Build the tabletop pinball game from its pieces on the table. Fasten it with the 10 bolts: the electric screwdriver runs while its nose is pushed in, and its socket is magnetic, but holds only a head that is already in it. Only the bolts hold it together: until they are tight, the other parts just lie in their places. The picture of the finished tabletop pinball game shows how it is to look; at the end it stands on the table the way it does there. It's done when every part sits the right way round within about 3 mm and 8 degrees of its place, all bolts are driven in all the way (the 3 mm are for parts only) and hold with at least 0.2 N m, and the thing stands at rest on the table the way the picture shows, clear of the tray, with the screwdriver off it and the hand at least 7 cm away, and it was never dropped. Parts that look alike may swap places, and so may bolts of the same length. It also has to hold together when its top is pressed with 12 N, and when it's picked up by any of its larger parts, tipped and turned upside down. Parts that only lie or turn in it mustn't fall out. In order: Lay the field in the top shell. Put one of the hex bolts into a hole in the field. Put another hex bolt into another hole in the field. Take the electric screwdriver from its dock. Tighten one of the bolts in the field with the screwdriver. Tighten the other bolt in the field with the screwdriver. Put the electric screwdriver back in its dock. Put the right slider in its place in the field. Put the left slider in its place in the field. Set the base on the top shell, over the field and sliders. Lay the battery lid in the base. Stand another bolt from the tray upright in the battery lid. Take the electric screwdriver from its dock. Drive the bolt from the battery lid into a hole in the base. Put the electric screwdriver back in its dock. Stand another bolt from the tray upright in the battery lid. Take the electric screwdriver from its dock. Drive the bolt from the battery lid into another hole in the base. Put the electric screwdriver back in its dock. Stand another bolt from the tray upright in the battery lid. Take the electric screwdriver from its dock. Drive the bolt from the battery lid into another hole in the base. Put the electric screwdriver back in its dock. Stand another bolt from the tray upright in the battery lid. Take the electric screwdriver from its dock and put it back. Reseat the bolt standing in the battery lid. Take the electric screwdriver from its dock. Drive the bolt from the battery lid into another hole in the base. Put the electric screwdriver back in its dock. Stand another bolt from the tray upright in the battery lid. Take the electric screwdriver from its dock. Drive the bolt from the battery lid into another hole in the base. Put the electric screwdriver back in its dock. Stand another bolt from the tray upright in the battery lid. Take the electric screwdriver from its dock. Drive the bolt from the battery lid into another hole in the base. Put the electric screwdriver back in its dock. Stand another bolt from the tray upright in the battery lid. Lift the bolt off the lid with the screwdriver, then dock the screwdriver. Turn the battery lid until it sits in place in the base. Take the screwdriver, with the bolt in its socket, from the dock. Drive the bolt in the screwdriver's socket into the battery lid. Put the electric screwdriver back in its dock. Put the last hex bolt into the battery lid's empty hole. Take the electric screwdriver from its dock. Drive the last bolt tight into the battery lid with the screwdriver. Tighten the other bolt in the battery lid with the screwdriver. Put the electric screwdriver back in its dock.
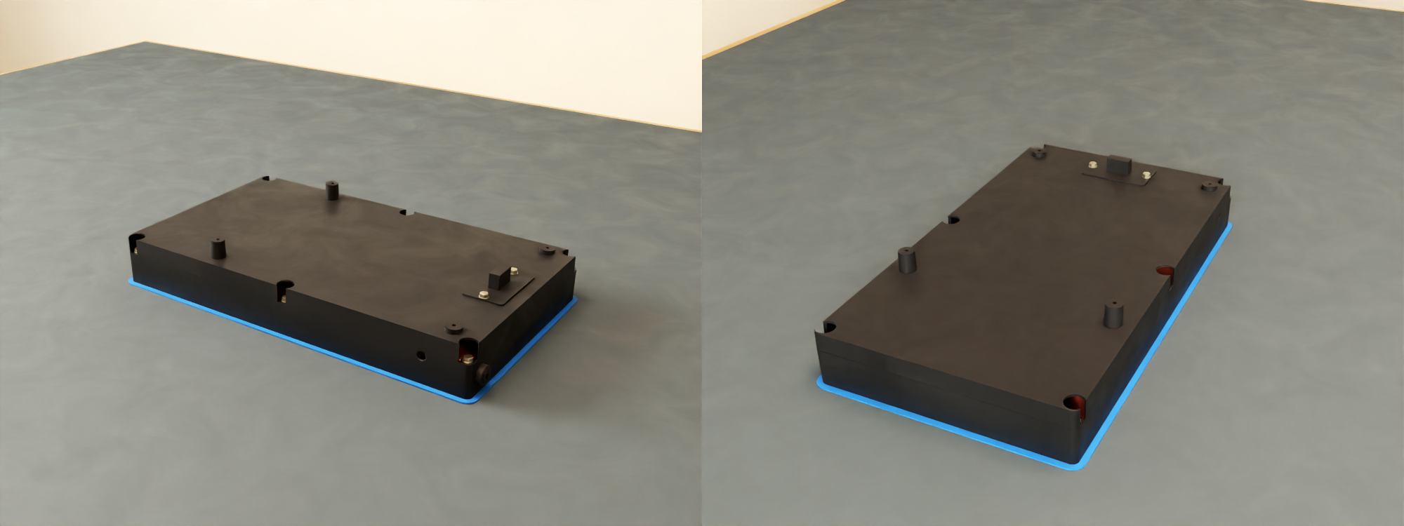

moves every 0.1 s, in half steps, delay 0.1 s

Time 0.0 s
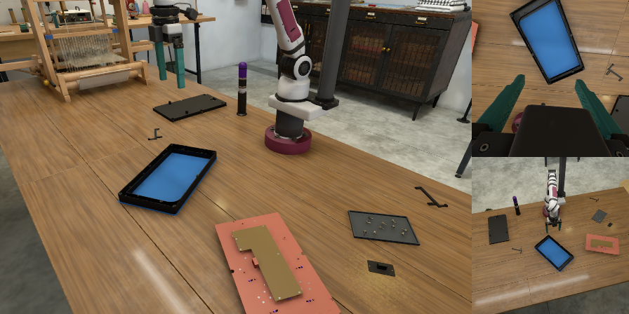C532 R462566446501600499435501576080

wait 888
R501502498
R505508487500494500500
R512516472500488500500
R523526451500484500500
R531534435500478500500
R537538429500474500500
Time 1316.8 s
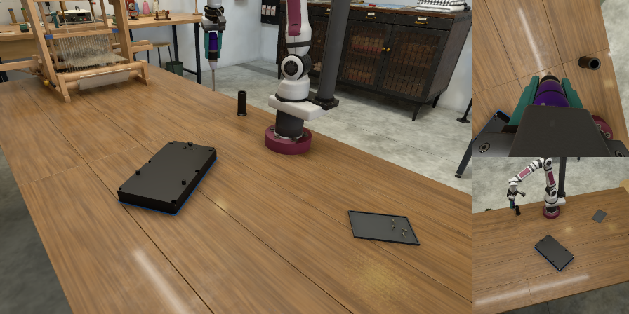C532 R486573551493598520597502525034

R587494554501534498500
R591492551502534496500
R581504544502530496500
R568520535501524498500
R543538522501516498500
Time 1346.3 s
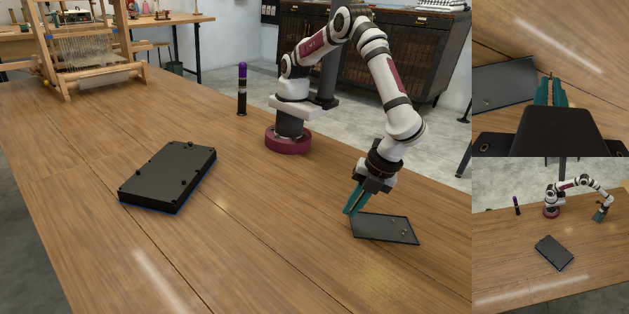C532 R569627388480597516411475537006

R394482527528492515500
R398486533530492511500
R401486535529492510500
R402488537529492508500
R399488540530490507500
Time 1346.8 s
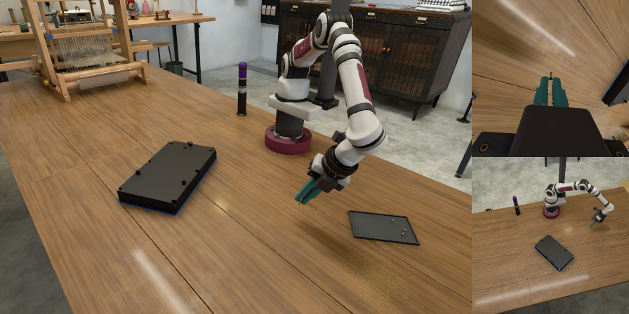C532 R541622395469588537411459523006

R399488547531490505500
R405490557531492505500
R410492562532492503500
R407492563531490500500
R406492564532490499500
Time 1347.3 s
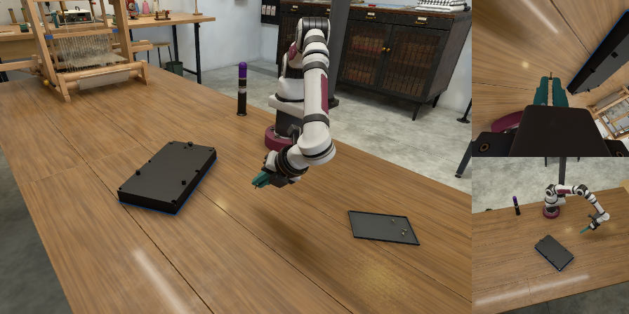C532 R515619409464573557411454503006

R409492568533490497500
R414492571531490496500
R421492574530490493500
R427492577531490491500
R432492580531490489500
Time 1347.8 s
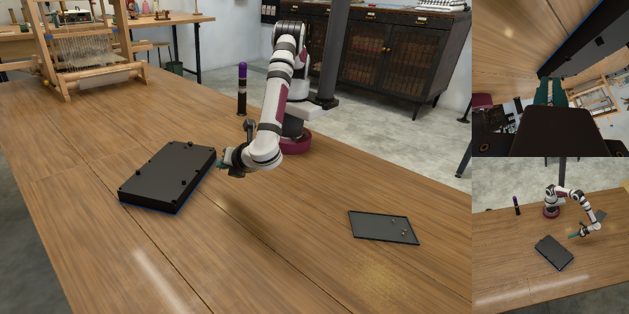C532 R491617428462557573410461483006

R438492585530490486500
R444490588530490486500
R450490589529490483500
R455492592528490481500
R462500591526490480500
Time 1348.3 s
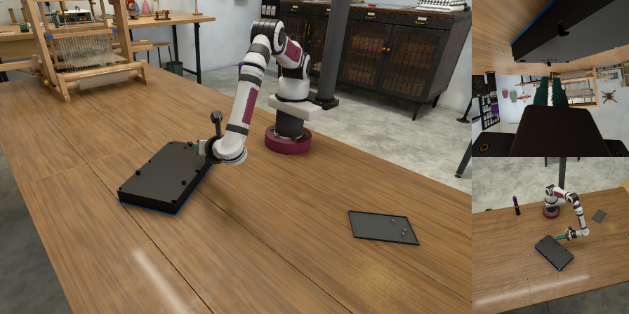C532 R475615451462541583408480467006

R467514582523492482500
R475526561516494486500
R489532530508496493500
R498528508
R500516500
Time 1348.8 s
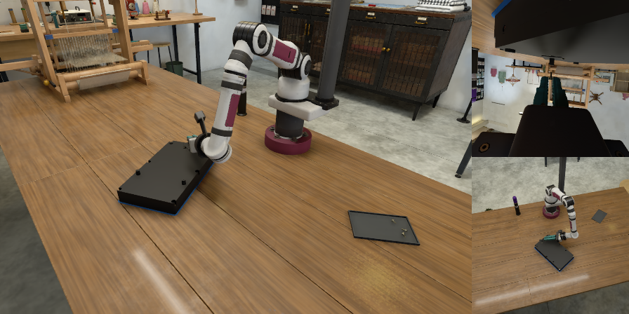C532 R468619469462532587408500460006

hold
R500500500
hold
hold
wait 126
R500506500
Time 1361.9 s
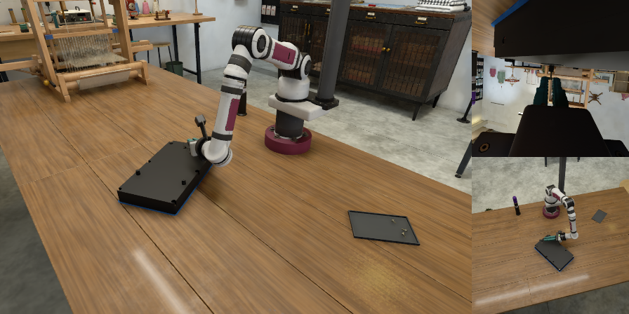C532 R467621469462532587408500460006

R499514497
R499514497
R500510500
R500508500
R500506500
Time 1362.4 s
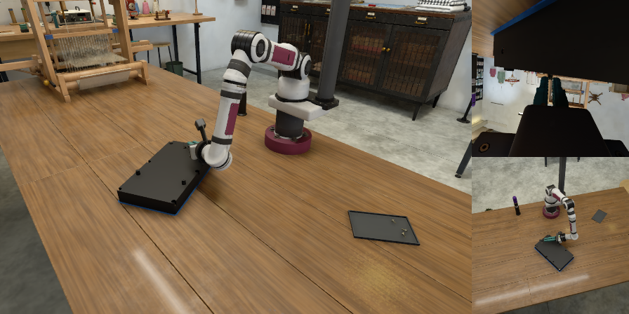C532 R467624469462532587408500460006

hold
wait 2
R503502499
R502502501
hold
hold
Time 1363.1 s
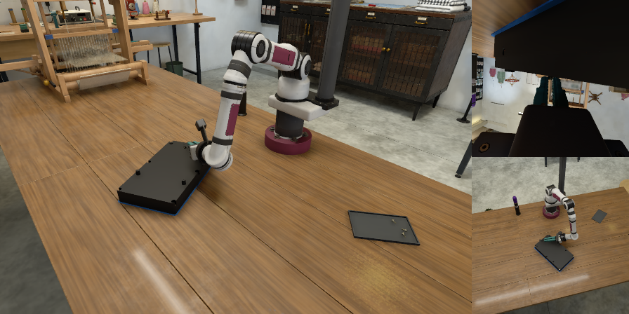C532 R468624469462532587409499460006

R499504502
R498504499
hold
hold
R500506500
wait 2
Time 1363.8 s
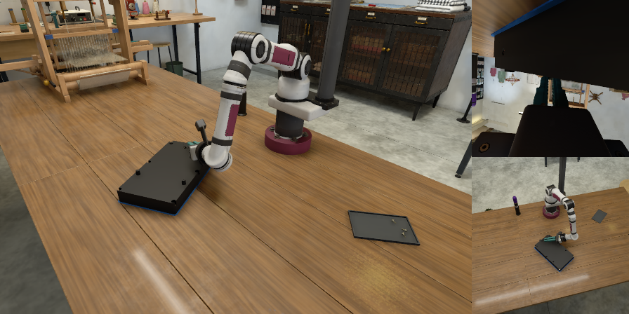C532 R468624469462531587408500460006

hold
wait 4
R499498502
R497492501
R497486501
R497484501
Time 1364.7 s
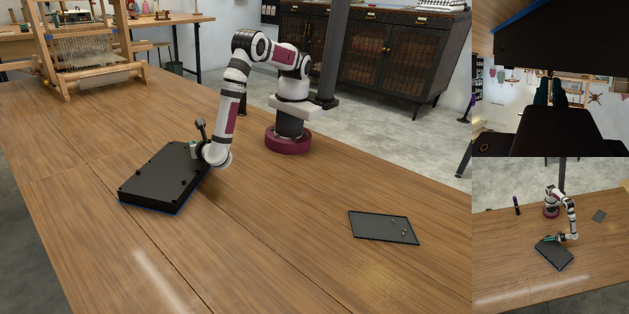C532 R467623469462532587408500460006

R498490499
hold
hold
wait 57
R502504501
R504510500
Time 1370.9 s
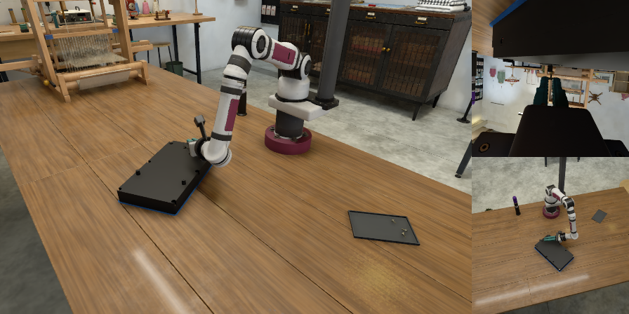C532 R467621469462532587408500460006

R504512500
R503510499
R501508498
R500506500
R500504500
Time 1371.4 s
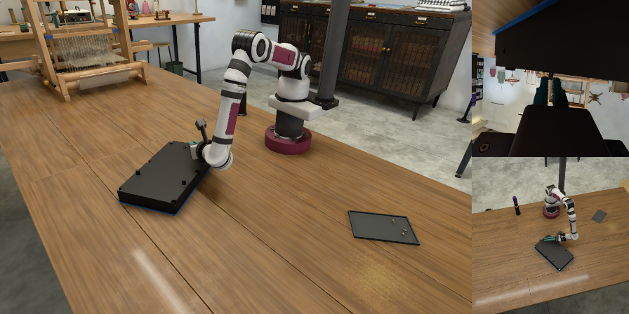C532 R468624468462532587408500460006

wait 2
R501502498
hold
R502502501
R501502503
R498502504
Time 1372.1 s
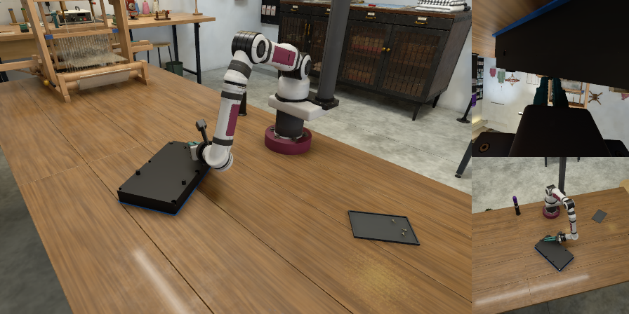C532 R468624468462532587409499460006

R497502501
hold
hold
R501500498
R503500499
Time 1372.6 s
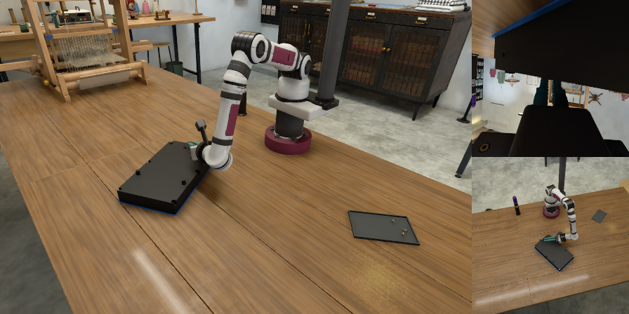C532 R468625469462532587408500460006

hold
hold
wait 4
R497502501
R496502500
R497502501
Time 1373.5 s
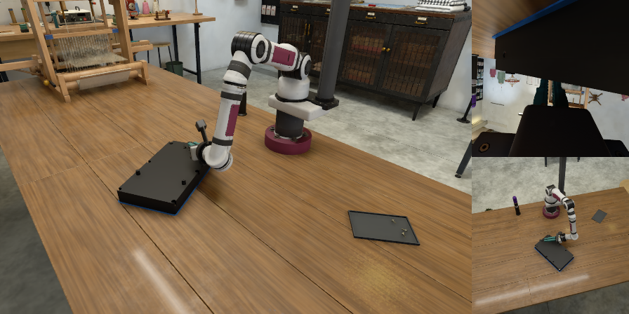C532 R468625469462532587408500460006

R499502502
hold
R500502500
hold
hold
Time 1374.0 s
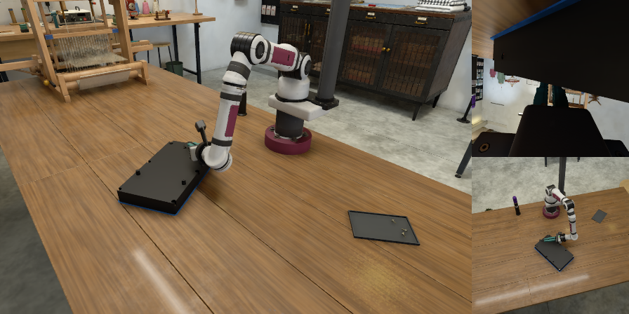C532 R467625469462532587408500460006

hold
hold
hold
hold
R500500500500500500514
R500500500500500500504
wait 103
R501498498
R505490491
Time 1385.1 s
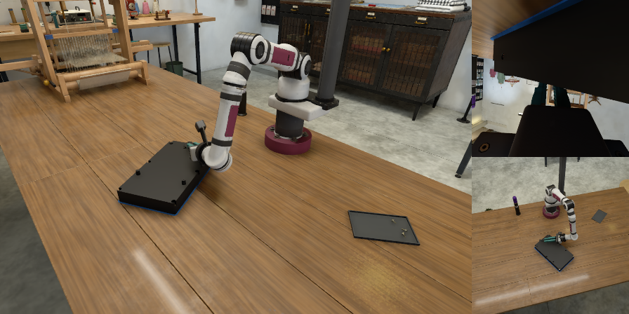C532 R467625469462532587408500460010

R508480484
R508458484500502500500
R508438493497508501540
R510434521487528507540
R513440549478548516540
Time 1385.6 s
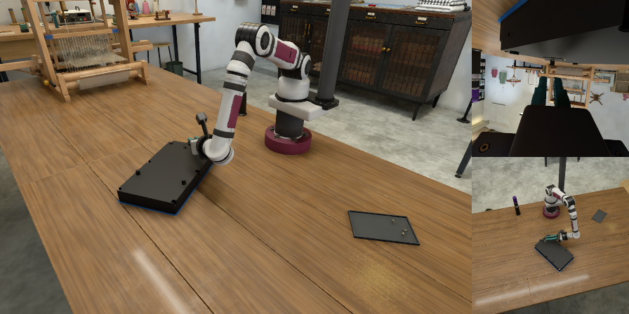C532 R469617466464533587408499462010

R516450565474558520539
R521458569474562520500
R525462569476562521500
R528464568477562522500
R531468572478562525500
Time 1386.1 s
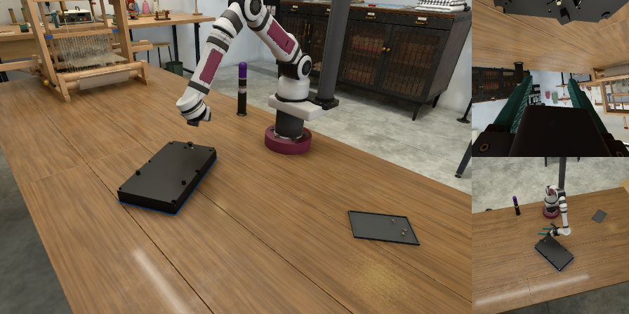C532 R474603483501552586403479514056

R534474574480562526500
R538476571482562527500
R539478569484560528500
R540482566485560528500
R541484564487562529500
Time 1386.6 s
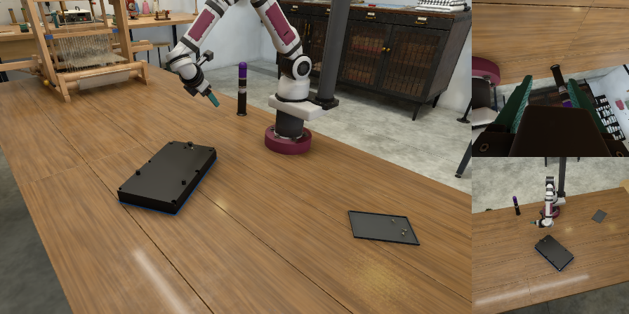C532 R484596502529571563434467568056

R541484561490562529500
R541484559492560529500
R542486558493560532500
R541488559493560532500
R541490559495560531500
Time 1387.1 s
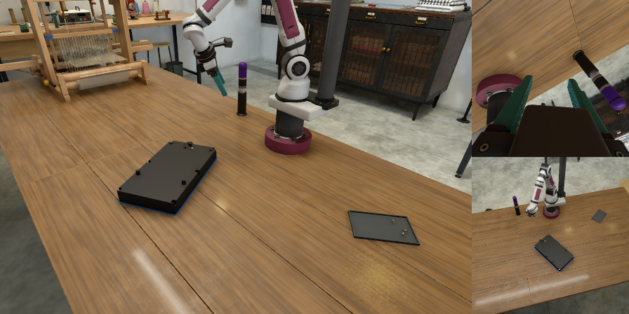C532 R496592518534587535492466594056

R540490559498560530500
R539490560500562531500
R538492562501562532500
R533494562506560532500
R531496563507560530500
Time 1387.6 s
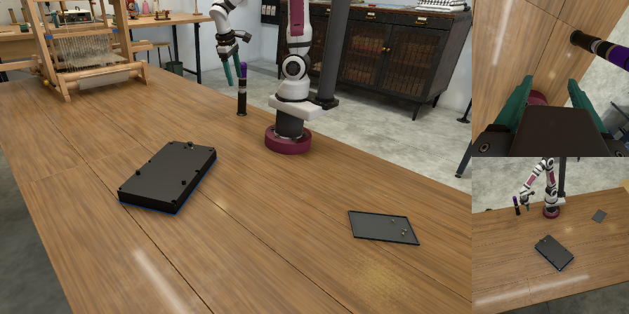C532 R507590534519597515554477581056

R530498565509560531500
R527498570509560531500
R522504576510554528500
R514512582510546523500
R506530571509528514500
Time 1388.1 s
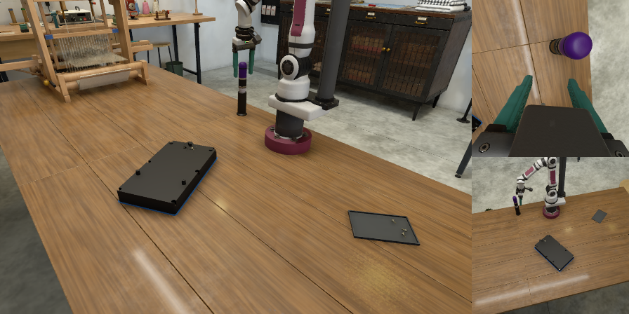C532 R515590552497599515592496540056

R499546555
R493548539
R492544529
R494540521502500501500
R496532516
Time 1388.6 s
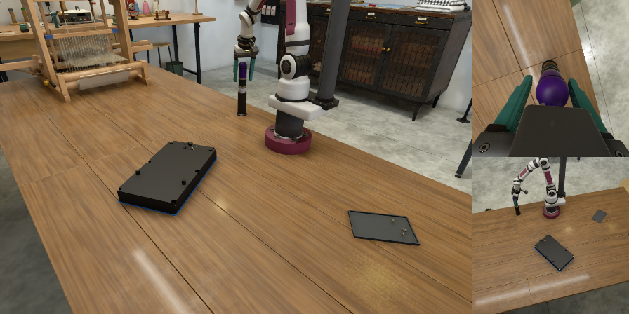C532 R514601566494598519596501528056

R498518508
R499506502502500501460
R500502500500500500460
R502500501500500500460
R502500501500500500464
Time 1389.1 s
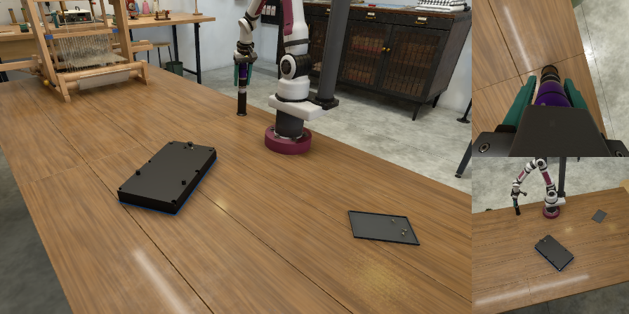C532 R513606568493598519596501528036

hold
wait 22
R500496500
R499480502
R501460503
R503438504
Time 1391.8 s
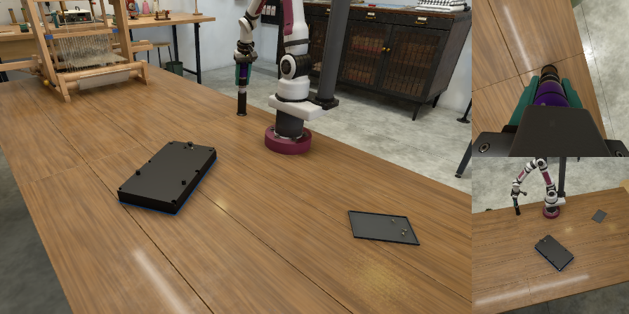C532 R514604568493598519596501528034

R503426504
R501418503
R499416502
R499422502
R496432498500498500500
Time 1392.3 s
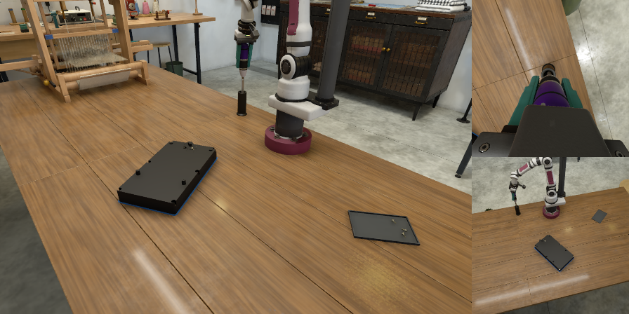C532 R514584568493598519596501528034

R486444488500488500500
R472458476500476500500
R450482457500456500500
R435502438500440500500
R434510428500434500500
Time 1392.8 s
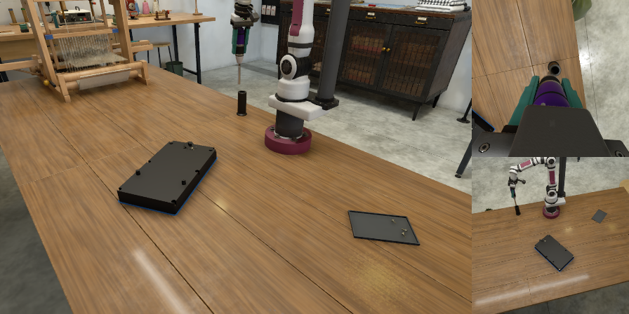C532 R508572563490598518589501546034

R436514422497432501500
R439512417496432503500
R444512413496432503500
R442510412499432502500
R442508412497432501500
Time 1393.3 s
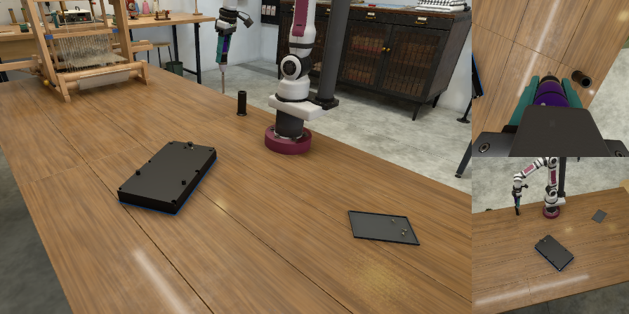C532 R490575542482598509545500589034

R448512408497432501500
R456512406497432501500
R463512402497430501500
R467510402497430501500
R470512401497432501500
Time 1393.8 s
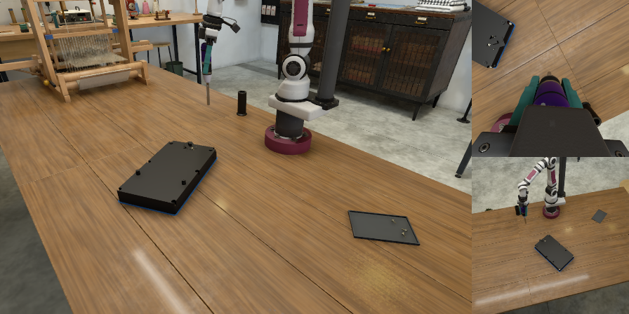C532 R477579518481598497483500599034

R474514401497432501500
R480510400497432501500
R485508398497432501500
R488512401497432501500
R490514405496434500500
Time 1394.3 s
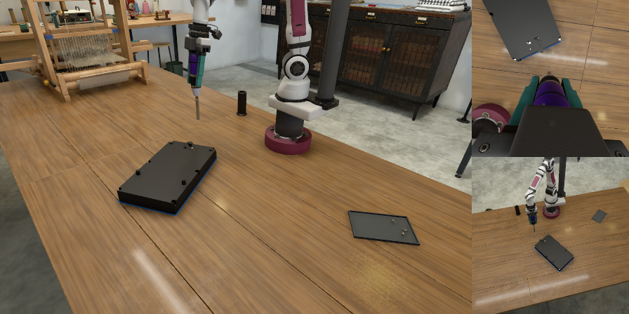C532 R470582491487598486428500569034

R494512407496436500500
R499512414497444501500
R501518442497462501500
R499522470497480501500
R499514488
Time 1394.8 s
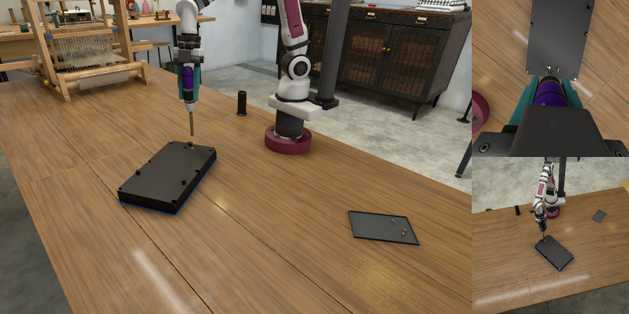C532 R468587468497598480403501524034

hold
hold
hold
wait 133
R500502500
R500516500
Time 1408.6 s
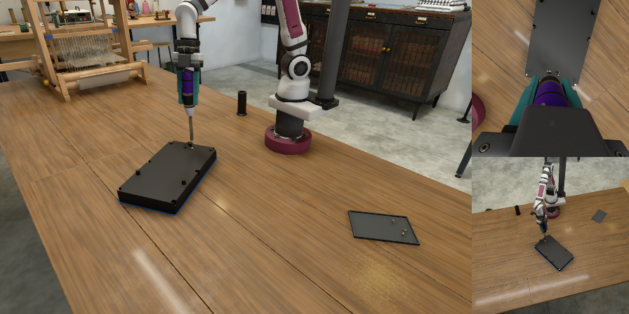C532 R468589466497598479402501520034

R497526501
R497526501
R499522502
R501514503
R499506502
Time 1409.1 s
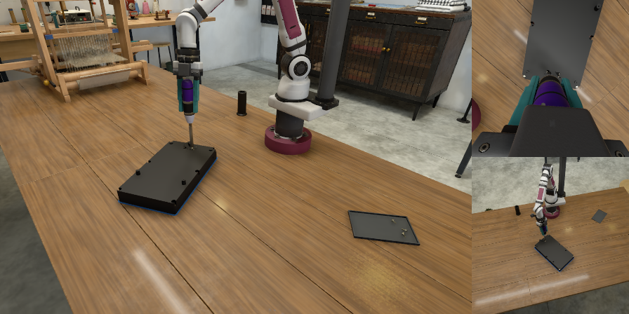C532 R467596467497598479402501520034

R500504500
hold
hold
hold
R500502500
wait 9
R503502499500484500500
R505502498500460500500
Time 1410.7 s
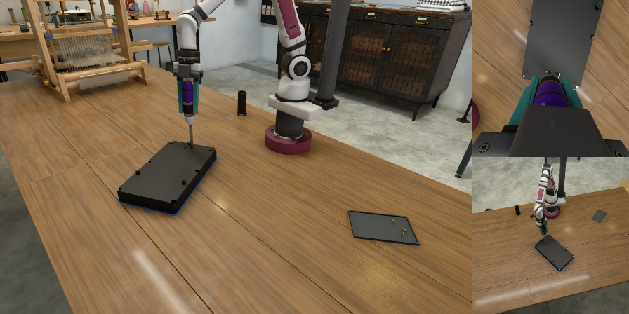C532 R467596467497598479402501521034

R505500498500448500500
R505502498500446500500
R501500498500478500500
R497500501500524500500
R497498501500548500500
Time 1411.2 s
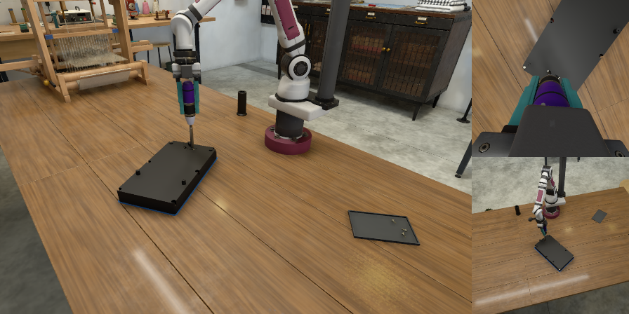C532 R468597466504598480401501485034

R497498501500554500500
R497498501500556500500
R497498501500554500500
R497500501500554500500
R497498501500552500500
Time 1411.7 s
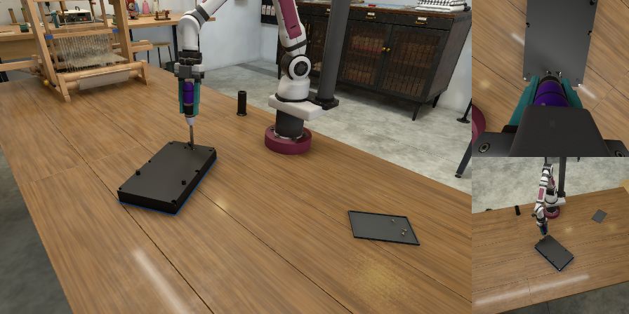C532 R468597467494598480406501534034

R500498500500522500500
R501498498500478500500
R501500498500452500500
R501502498500446500500
R502500501500460500500
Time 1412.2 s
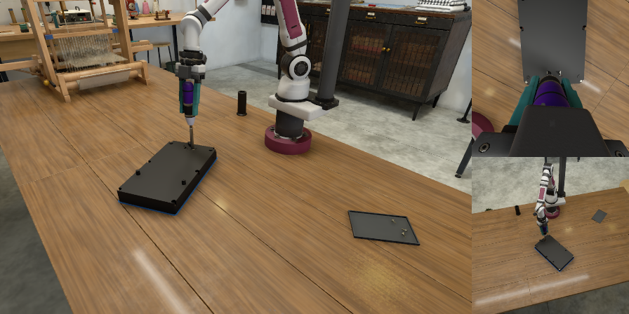C532 R468597466493598481407501537034

hold
R500500500
hold
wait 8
R500496500
R500488500
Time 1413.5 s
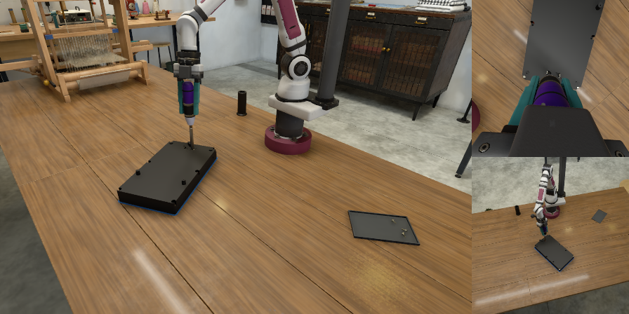C532 R468597466497598480402501521034

R500480500
R499476502
R499474502
R500472500
R501478498
